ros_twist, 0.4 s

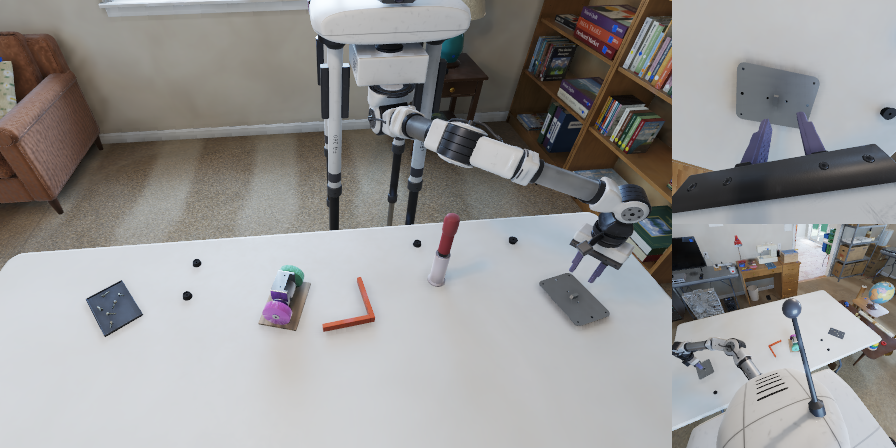R 746 409 91, 0 0 -100, -79 -61 0, 36. Base. Camera 1309 -257 851, -72 6 -69, 9 100 -1

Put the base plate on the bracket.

twist: {linear: {x: 0.011, y: -0.001, z: -0.015}, angular: {x: 0.00, y: 0.00, z: 0.69}}
gripper: {position: 0.036}
cmd_vel: {linear: {x: 0.000, y: 0.000}, angular: {z: 0.000}}
